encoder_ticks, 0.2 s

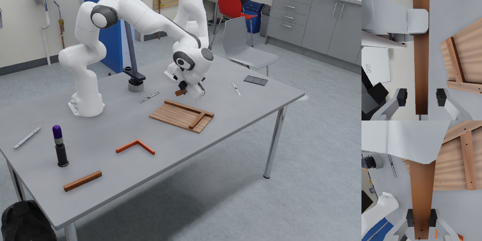R joints 5 24 31 109 6 75 -57, 476 -29 196, -50 1 -86, 86 1 -50, 22. L joints 25 1 13 147 -144 33 77, 468 63 193, 83 -26 -48, -50 1 -87, 46. Camera 1582 -1088 986, -61 58 -54, 67 74 4
2101,2326,2402,3287,2112,2903,1398,22,2333,2062,2200,3720,408,2421,2927,46

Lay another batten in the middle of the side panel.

2101,2326,2402,3288,2112,2903,1398,0,2336,2034,2203,3742,420,2416,2924,46
